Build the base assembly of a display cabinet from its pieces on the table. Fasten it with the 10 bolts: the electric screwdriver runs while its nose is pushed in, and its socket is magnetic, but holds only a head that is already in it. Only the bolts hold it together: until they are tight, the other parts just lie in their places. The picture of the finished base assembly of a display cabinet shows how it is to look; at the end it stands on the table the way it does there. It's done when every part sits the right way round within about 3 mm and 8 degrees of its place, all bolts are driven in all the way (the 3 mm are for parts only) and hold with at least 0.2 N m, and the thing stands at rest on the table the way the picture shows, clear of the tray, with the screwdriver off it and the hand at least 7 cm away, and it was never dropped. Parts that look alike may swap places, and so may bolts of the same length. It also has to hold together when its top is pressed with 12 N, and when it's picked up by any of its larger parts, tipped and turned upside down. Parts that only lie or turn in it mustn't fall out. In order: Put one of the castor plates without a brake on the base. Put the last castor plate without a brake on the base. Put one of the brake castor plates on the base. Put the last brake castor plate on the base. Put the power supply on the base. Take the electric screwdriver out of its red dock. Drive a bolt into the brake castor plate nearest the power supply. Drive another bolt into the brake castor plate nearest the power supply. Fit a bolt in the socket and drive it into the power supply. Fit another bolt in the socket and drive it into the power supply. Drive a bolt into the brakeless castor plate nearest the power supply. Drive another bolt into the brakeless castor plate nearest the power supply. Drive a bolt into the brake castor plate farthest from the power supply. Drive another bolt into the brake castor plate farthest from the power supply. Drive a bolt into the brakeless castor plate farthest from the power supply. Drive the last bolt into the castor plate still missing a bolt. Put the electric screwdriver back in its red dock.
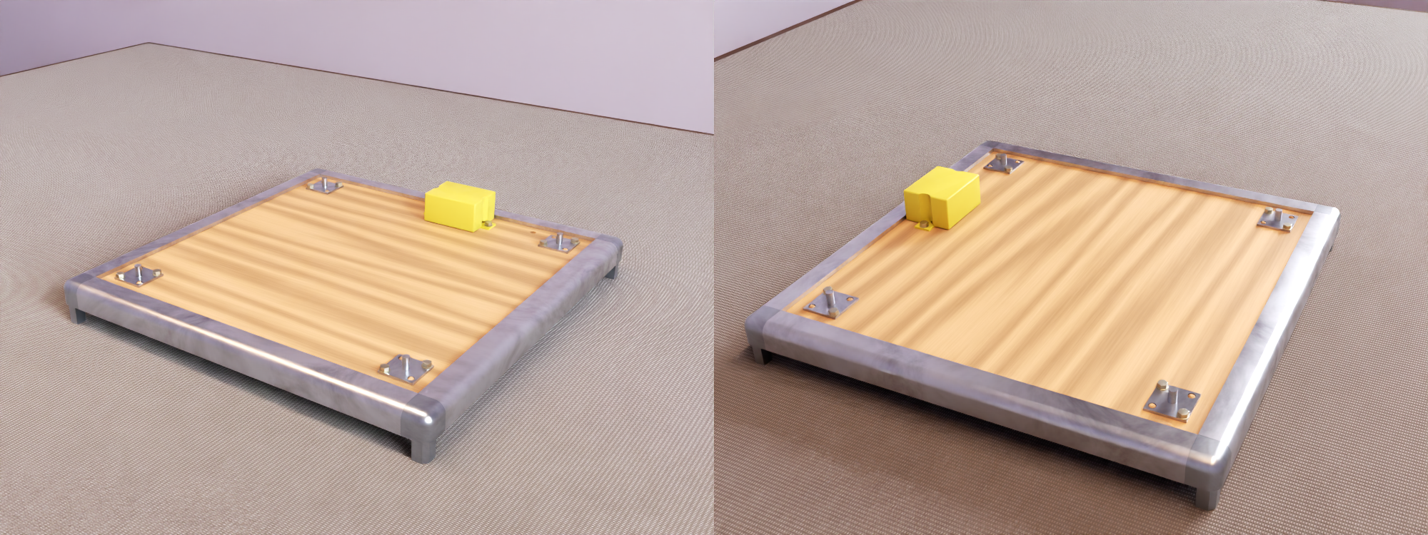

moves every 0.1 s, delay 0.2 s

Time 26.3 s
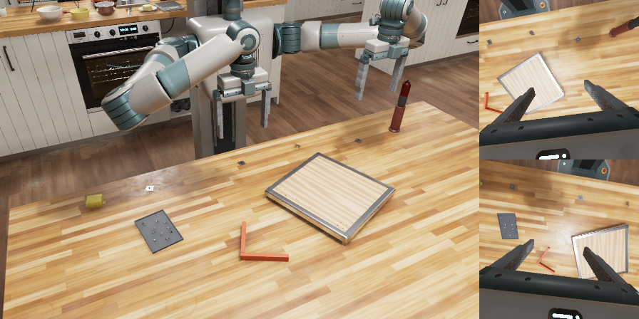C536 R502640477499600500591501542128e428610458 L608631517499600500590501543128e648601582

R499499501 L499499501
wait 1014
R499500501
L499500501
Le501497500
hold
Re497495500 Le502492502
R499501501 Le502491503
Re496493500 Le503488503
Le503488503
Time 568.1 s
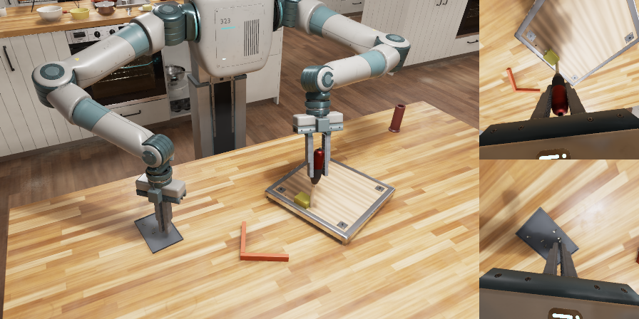C536 R445701438498600492595500470007e376605480 L556664455505593465598502518032e616602535

hold
hold
hold
hold
hold
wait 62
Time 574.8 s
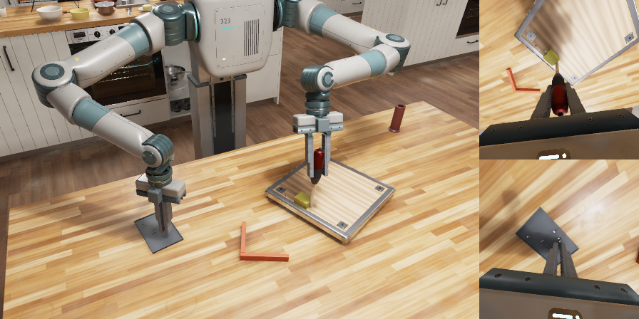C536 R445701438498600492595500470007e376605480 L556664455505593465598502518032e616602535

hold
hold
hold
hold
hold
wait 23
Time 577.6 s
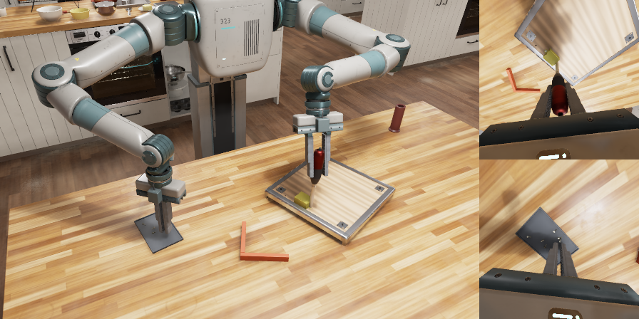C536 R445701438498600492595500470007e376605480 L556664455505593465598502518032e616602535

hold
hold
hold
hold
hold
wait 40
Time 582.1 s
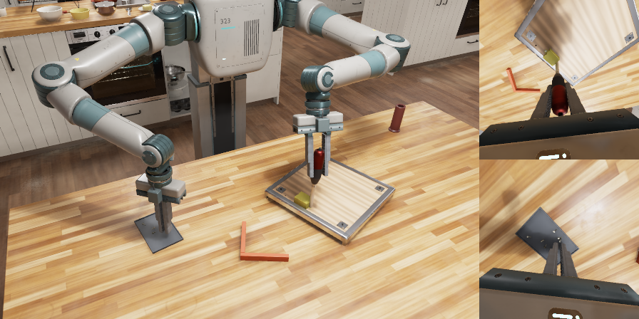C536 R445701438498600492595500470007e376605480 L556664455505593465598502518032e616602535

hold
hold
hold
hold
hold
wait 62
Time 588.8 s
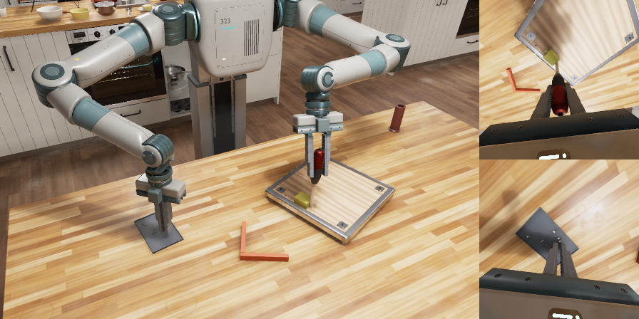C536 R445701438498600492595500470007e376605480 L556664455505593465598502518032e616602535

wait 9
R501502502500502501500
R501504503500504501500
R501506503500505501500
R500505503
R500503502500503500500
R500502502
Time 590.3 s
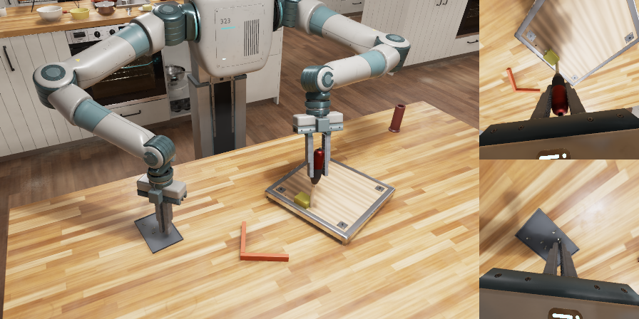C536 R446702438497600492594501467007e377605479 L556664455505593465598502518032e616602535

R500501501
R500501501
R500501501
R501501501
hold
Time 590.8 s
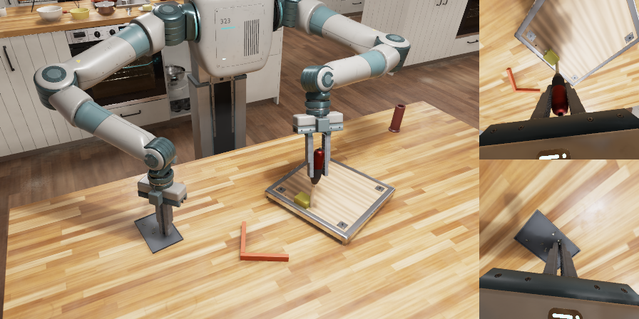C536 R445704438496600492593501464007e377606479 L556664455505593465598502518032e616602535

hold
hold
R500499501500500500503
R500499501500500500503
R500499501500500500496
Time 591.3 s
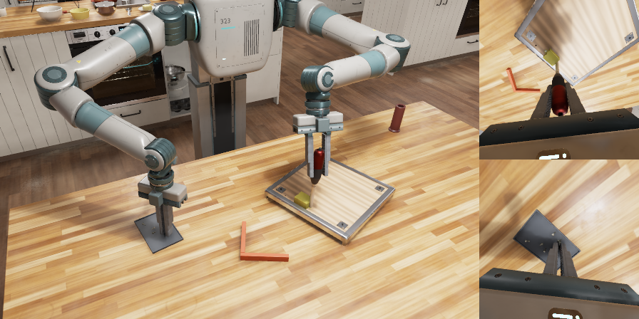C536 R446704438496600492593501464007e377606479 L556664455505593465598502518032e616602535

hold
hold
hold
hold
hold
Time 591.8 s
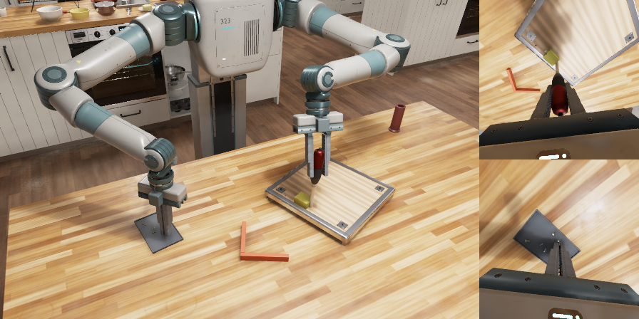C536 R446704438496600492593501464004e377606479 L556664456505593465598502518032e616602535

R500499501500500501497
hold
hold
hold
hold
hold
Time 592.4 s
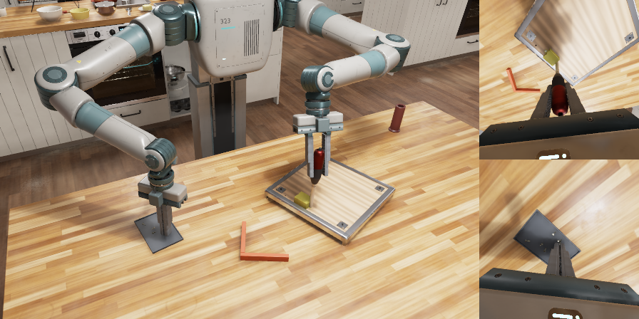C536 R445704438496600492593501464002e377606479 L556664456505593465598502518032e616602535

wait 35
R501494501
R501487501
R502475501500500499500
R504465503500501499500
R517465509501504496500
R533472517503509493500
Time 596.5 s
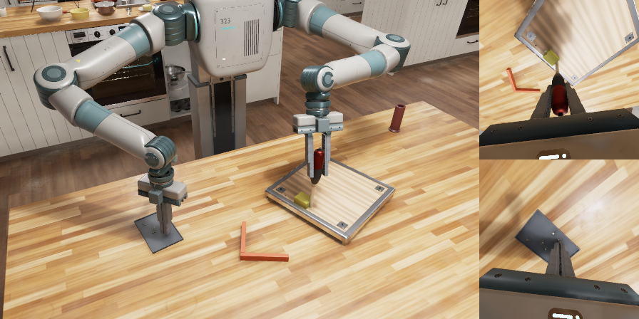C536 R446702438496600492593501464002e377605479 L556664455505593465598502518032e616602535

R550481525504514489500
R562489531506517487500e518505488
R568493534507518485500
R570494535508518485500
R570494536508518484500
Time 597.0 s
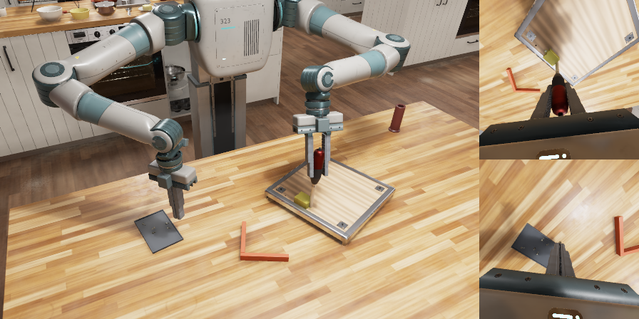C536 R458692444505600495588494453002e378603478 L556664456505593465598502518032e617602535

R570494536509518485500
R570495538510518485500e526515488
R571494537511518485500
R570495536512518486500
R569494535512518486500
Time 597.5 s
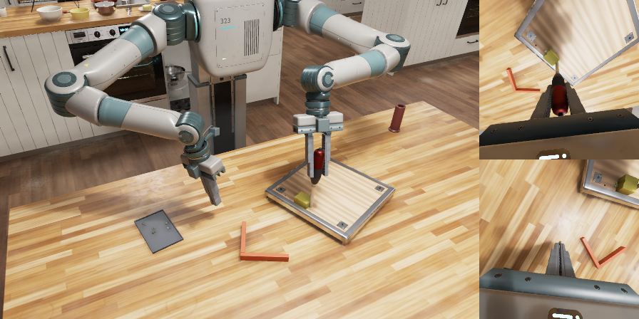C536 R485690457524597503572484432002e387608473 L556664456505593465598502518032e616602535

R569494534513518486500
R568494535513517486500e533524492
R569494535514517487500
R568495535515516487500
R567495535515515488500
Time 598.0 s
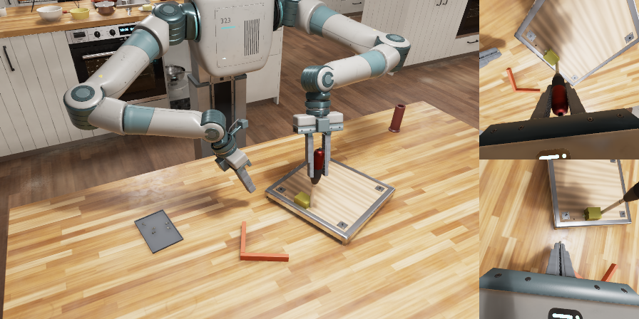C536 R512688470543590510550486415002e399616469 L556664455505593465598502518032e616602535

R564496533515514489500
R554500528512511491500e534526500
R543506522509508493500
R532513516
R525518513
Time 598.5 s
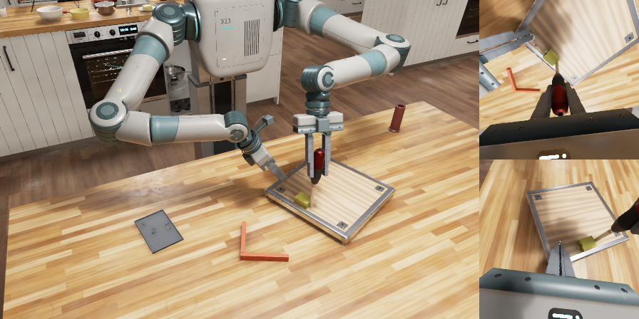C536 R537687483558580517531498405002e413627468 L556664456505593465598502518032e616602535

R518518510
R511515507
R506510504
R503508501
R501506501
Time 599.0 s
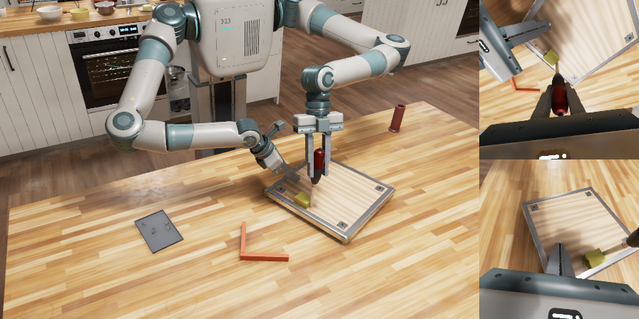C536 R547693488561577518527501404002e421634469 L556664456505593464598502518032e616602535

R501506500
hold
hold
hold
hold
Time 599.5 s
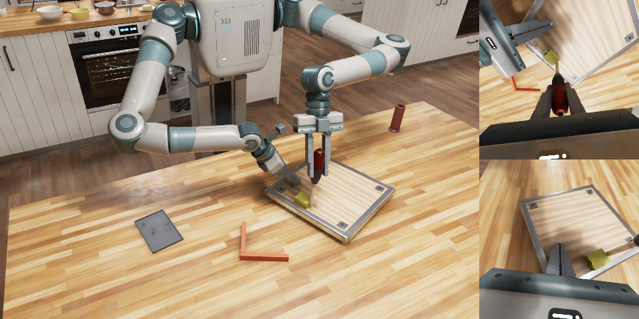C536 R547696488562577518527501404002e422636470 L556664456505593464598502518032e616602535

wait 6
L500499501
L500495501
L500490501
L501480500
L502468500
L504459505500497502500
L506457513499493504500
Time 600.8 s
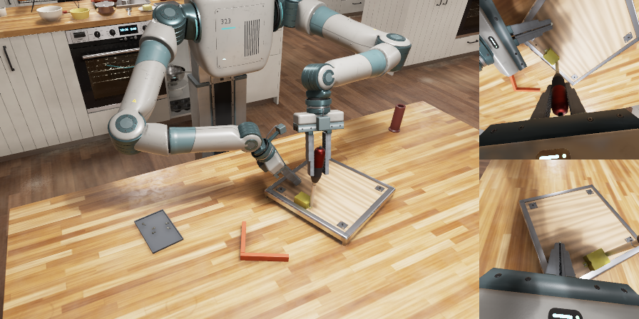C536 R548696488562577518527501404002e422636470 L556661455505593465598502518032e617601534

R499495501 L511463528498482509500
R499488501 L516475544497473514500
R497477499 L520485556496465518500
R495469498500497500500 L522491562497462521500
R492471497500488499500 L523492564497461522500
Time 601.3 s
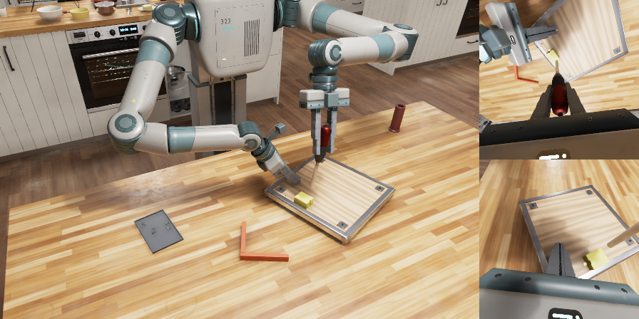C536 R547695488562577518527501404002e422635470 L560648464503593463592512536032e622595539

R492476497501478498500 L522492564498460522500
R495483499502474496500 L521492563499461522500
R501487502502476496500 L518493561500463522500
R505491505502482496500 L514497551500469518500
R509492506501488498500 L509500538500477514500
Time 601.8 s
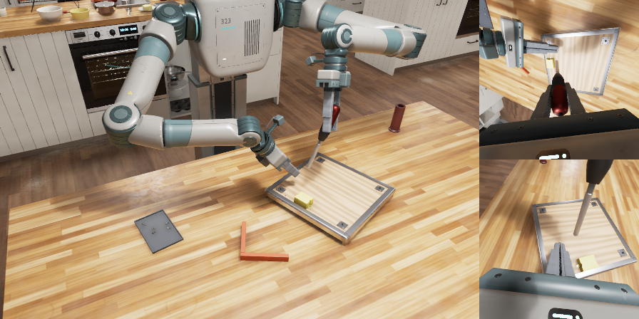C536 R545685486558575531546501411002e421628467 L568645488496591459555536575032e638601558

R510493507e516497497 L503506523501486509500
R511493507500497499500 L499508511501492505500
R508495505 L497507505
L497504502
hold
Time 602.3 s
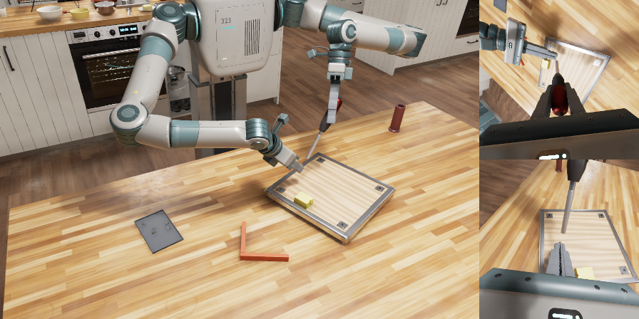C536 R549683489555573540558501418002e426627465 L571647500493591458528542586032e644605572

hold
hold
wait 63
R501498502502500497500
R502496502504500494500
R503495503507500491500
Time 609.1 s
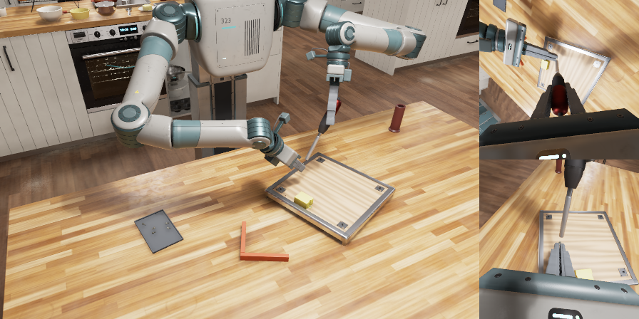C536 R550682489555573540558500418002e427627465 L571648500493591458527542587032e644606572

R503494503508500489500
R503494503508500489500
R503493502507500490500
R502494502505500492500
R501495502
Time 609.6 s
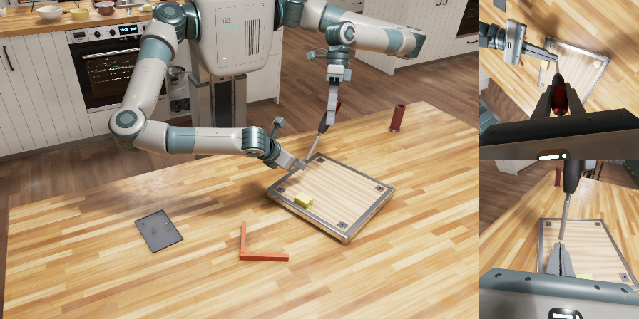C536 R551681490563562546558501419002e424632468 L570648500493591458527542587032e644606572

R500496503
R500496502
R500497502
R501498502
R501498502
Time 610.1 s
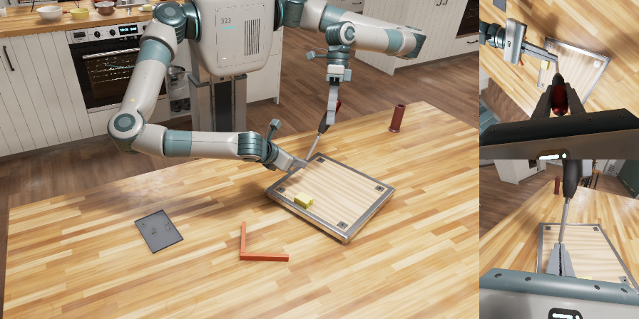C536 R551679490567557548558500419002e422636470 L570648500493591458527542587032e644606572

hold
R501498502
hold
R500498502499500503500
R500498502496500506500
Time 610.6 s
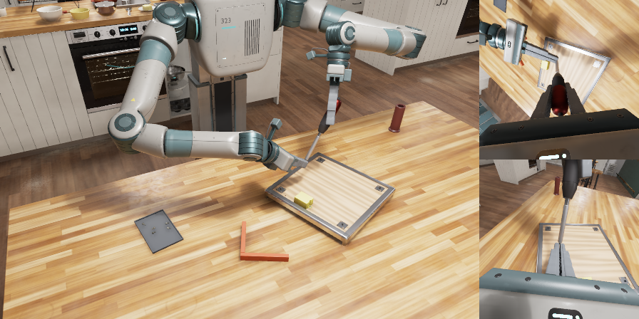C536 R552679490567557548558500419002e423635470 L571648500493591458527542587032e644606572

R499498501494500508500 L499498500497505498500
R499497500493500509500 L499498499494511496500
R498497500493500510500 L498498498490519494500
R498496500493500510500 L497498498486527492500
R498497500495500508500 L497497498484533489500
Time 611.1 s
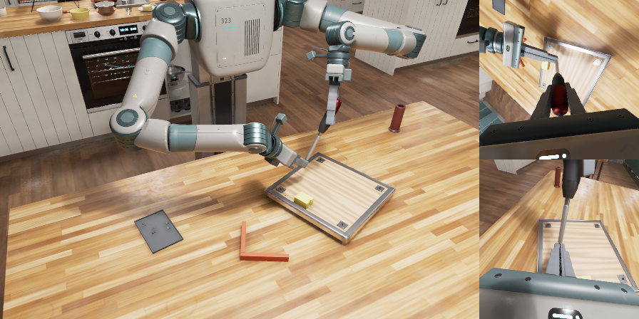C536 R552679490561566544558501418002e425631467 L571647500493590456534544583032e644606572

R499497501 L496497498482536488500
L496496498482538487500
L495496498482538487500
R500498501 L495496499482538487500
L494496500481538487500
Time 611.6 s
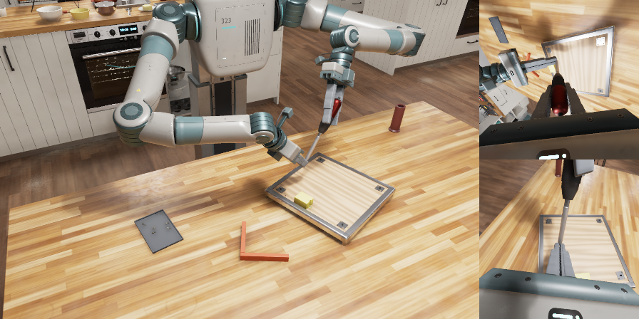C536 R551678490555573540558501418001e429625464 L570647498482580443571551549032e648608583

L494497500481538488500
L494497501482539488500
L494497501483537488500e506492523
Re502498499 L495497501484534489500
L496497501488525492500
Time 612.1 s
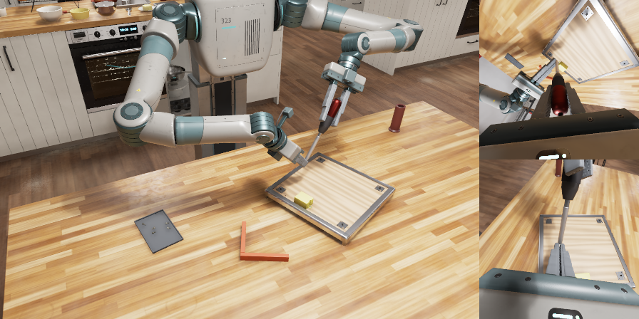C536 R552678490555573540558501418002e429625464 L568646497463570439590542494032e652608597

L497497501492515495500
hold
hold
hold
hold
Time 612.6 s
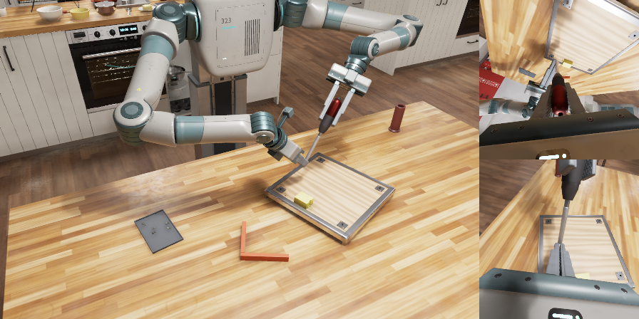C536 R552678490555573540558501418002e429625464 L567645497453566441588532465032e653605602

hold
hold
hold
hold
hold
hold
hold
hold
hold
hold
L499499501500500500500
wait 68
R499499501500500500515
R499499501500500500507
R499499501500500500493
hold
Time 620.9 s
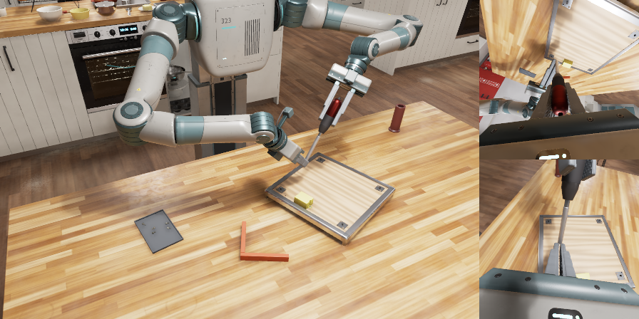C536 R552678490555573540558501418017e429625464 L567645498453565441588532465032e653605602

hold
hold
R497501499
R492505497
R484508493500500500503
R473507488
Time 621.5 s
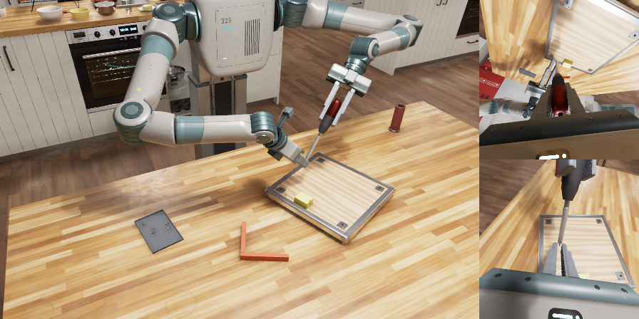C536 R552678490555573540558501418010e429625464 L567645498453566441588532465032e653605602

R462505484502503502496 L499499496501499499500
R453503481506510507500 L499500487503497498500
R449503481511520513500 L500503473506495496500
R447505481516529519500 L502505457509492493500
R447506481520536523500e464480504 L505507445511489491500
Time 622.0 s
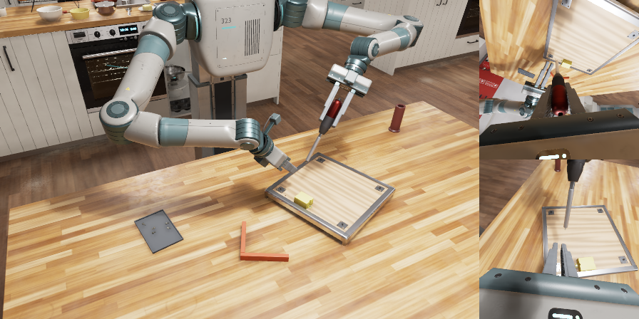C536 R540681485555574540553506416009e420625466 L567645496455567441589531467032e653605601

R448507482521541525500 L506507438513487490500
R448508483522543526500 L506507436513485490500
R448508484521545526500 L506507436512485489500
R448507483520545525500 L505506436512485489500
R449506483519546524500 L506507436511485488500
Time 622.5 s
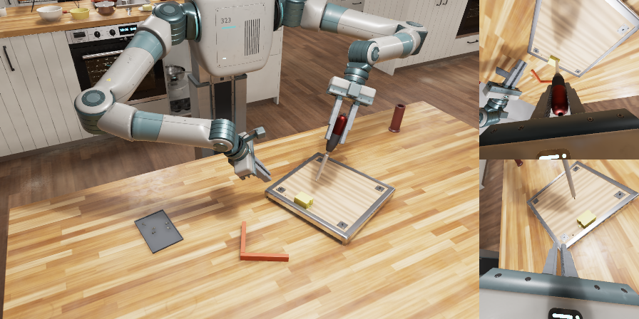C536 R520684477549580534500539408009e405618468 L569649474471580448596525485032e646604575

R449506484518547523500 L506506436511484488500
R448506483517548522500 L506507437510484488500
R447506483516549522500 L505506441509485489500
R448505483515549521500e472485512 L504506452507488490500
R448505484515550520500 L503508465505491492500
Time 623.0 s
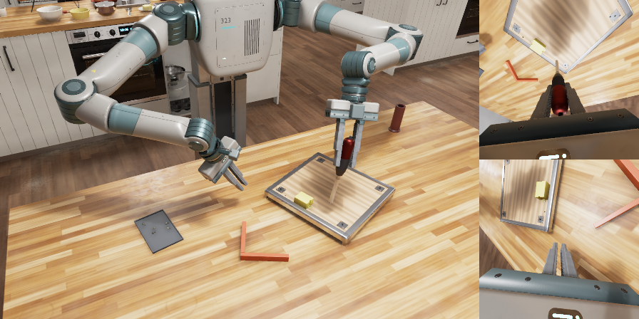C536 R500687470542587526436548440009e392612472 L572653448493591458599511507032e629598547

R448504484513550519500 L503513480
R448504484512551518500 L502515491
R448504484511551517500 L502513497500498499500
R449505484511552516500 L500509500
R449505483510553516500e479490514 L499505501
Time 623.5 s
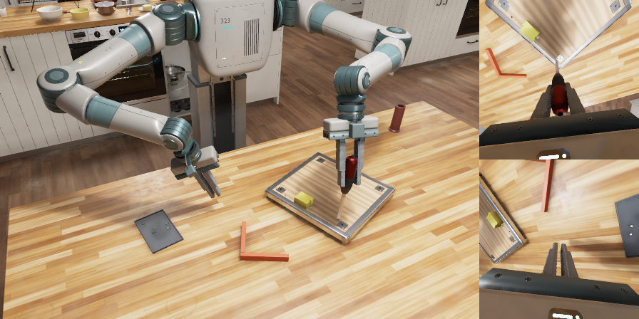C536 R479689463533593518406533504009e380607477 L573658437505593464598502517032e615596533

R449506483509553515500 L499504501500500500500
R449505483507553514500 L500502501
R449506483506554513500 L501502501
R449505483505554512500 L501501502
R448505483504554511500 L501501502
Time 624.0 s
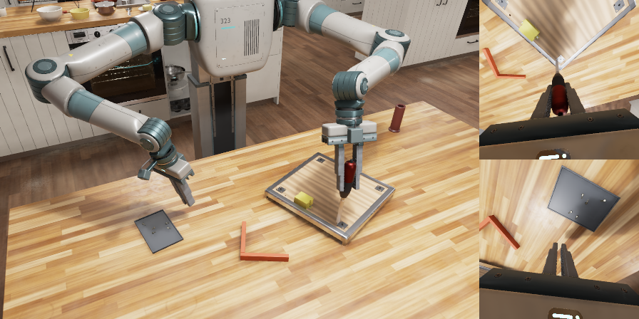C536 R459691457524597509429511569009e370603484 L572660436505593464598501518032e615598532

R448505482503554510500
R450505482502553509500 L500499502
R455506484501549508500
R463507487500541506500e492496507
R474509493500528504500 Le498498498
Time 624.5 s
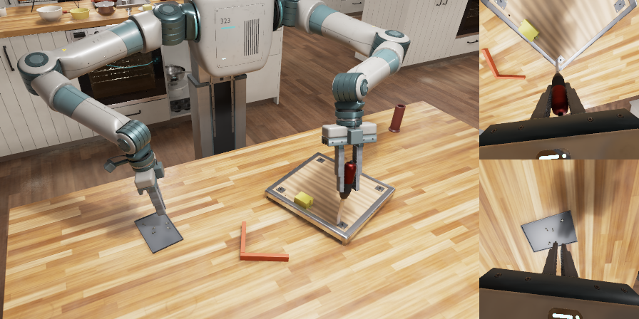C536 R440694449514599501492500600009e362601491 L572661436505593464598501518032e615598533

R483512496500518503500e500500500
R491514499
R495516501500505501500
hold
R499505501
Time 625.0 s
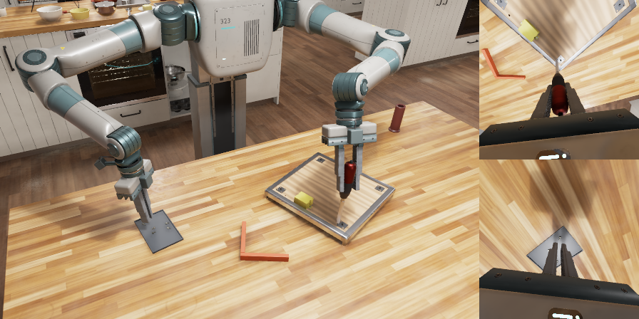C536 R431699446509600498525500597009e360600493 L572661436505593464598501518032e615598533

hold
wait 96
R500500501 L501498502
R500503500 L502498502
R499505500 L503499503
R499506500
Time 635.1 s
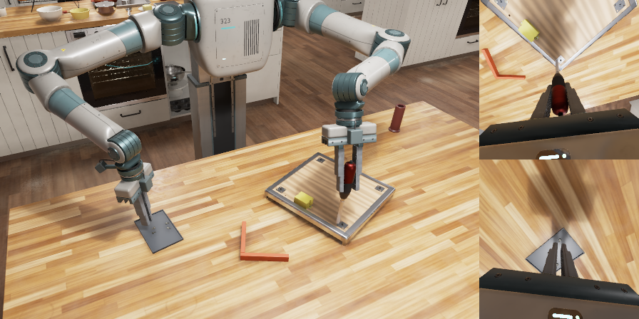C536 R430701446508600497526500597009e360601493 L572661436505593464598501518032e615598533

R499505501 L502501502
R500504501 L501501502
L500502501
R501502501 L500502502
R501501501
